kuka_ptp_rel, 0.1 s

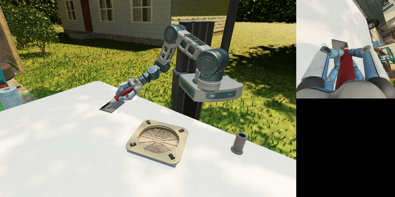R joints 27 125 60 104 -57 -7 18, -28 -519 71, 16 -86 -49, -97 -23 8, 27, tips 0 -21 157, 24 0 156, 0 25 156, -23 0 157. Torso joints 579. Base. Camera 879 -498 523, -87 15 -47, 17 98 0

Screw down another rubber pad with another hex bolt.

PTP_REL {A1 -2.69, A2 1.74, A3 0.53, A4 -1.95, A5 0.70, A6 0.07, A7 -9.81}
GRIP(12.2)
